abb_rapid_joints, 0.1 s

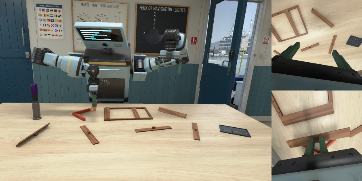R joints 138 26 -105 123 97 -76 1, 389 -72 850, 0 0 -100, 100 6 0, 17. L joints 159 64 -97 100 111 -112 15, 454 378 1072, 0 1 -100, 42 91 1, 110. Torso joints 322. Base. Camera 1466 71 1194, -97 11 -23, 10 99 4
T_ROB_R: MoveAbsJ [137.7,26.2,-104.8,123.0,97.0,-75.9,0.7], vmax, fine, tool0;
T_ROB_R: g_MoveTo 16.7;
T_ROB_L: MoveAbsJ [159.3,63.6,-97.3,100.4,111.1,-111.9,14.6], vmax, fine, tool0;
T_ROB_L: g_MoveTo 110.0;
Set_torso [321.8];
Set_base [0.0,0.0,0.0];

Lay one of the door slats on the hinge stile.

T_ROB_R: MoveAbsJ [137.7,26.2,-104.7,123.1,97.0,-75.9,0.7], vmax, fine, tool0;
T_ROB_R: g_MoveTo 0.0;
T_ROB_L: MoveAbsJ [159.3,63.7,-97.3,100.5,111.2,-111.9,14.7], vmax, fine, tool0;
Set_base [-7.2,27.4,0.0];
